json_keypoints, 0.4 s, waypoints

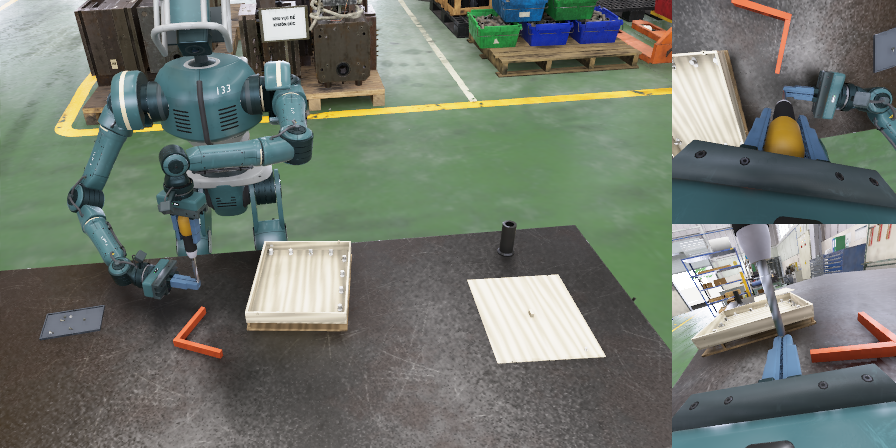R 466 -43 63, 29 95 -7, 96 -29 0, 1. L 469 -32 218, 1 -2 -100, -42 -91 1, 36. Base. Camera 1708 281 1035, -84 4 -55, 7 100 -4
{"right": {"points": [430.9, -157.6, 71.7, 455.4, -40.0, 63.1, 475.7, -46.1, 63.0]}, "left": {"points": [467.3, -29.8, 338.1, 457.1, -57.0, 218.3, 480.5, -6.2, 217.9]}, "base": [0.0, 0.0, 0.000]}

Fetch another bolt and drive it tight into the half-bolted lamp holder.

{"right": {"points": [431.0, -157.3, 73.0, 455.9, -39.8, 65.3, 475.1, -45.6, 65.3]}, "left": {"points": [466.0, -30.3, 339.1, 463.6, -41.3, 219.2, 472.0, -22.9, 219.0]}, "base": [0.0, 0.1, 0.000]}
